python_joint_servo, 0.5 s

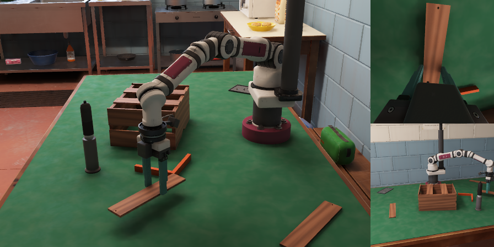R joints -48 69 43 -23 80 -21, 381 415 813, 0 0 -100, 71 -70 0, 46. Camera 329 1348 1376, -3 -92 -39, -100 4 -2
arm.servo_j([-0.830, 1.196, 0.755, -0.396, 1.394, -0.362])
arm.gripper.move(0.046)

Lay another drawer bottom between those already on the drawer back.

arm.servo_j([-0.678, 0.790, 1.358, -0.311, 1.162, -0.190])
arm.gripper.move(0.036)
